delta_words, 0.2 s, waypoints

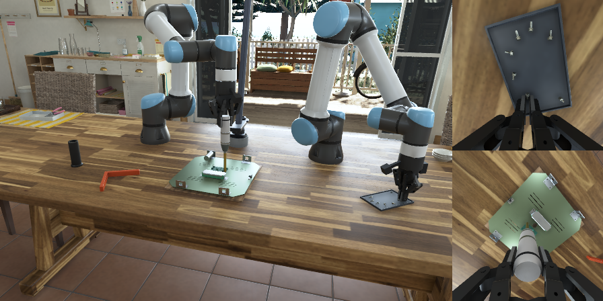R 0 348 1193, -1 100 -1, -88 -1 -47, 35. L 611 550 1008, 0 100 0, -13 0 99, 5. Camera 1338, 0 37 93, 100 -1 0

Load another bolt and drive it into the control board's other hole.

R down 5 away 1 tipaway 0 close 12 L down 1 tipaway 0 open 3
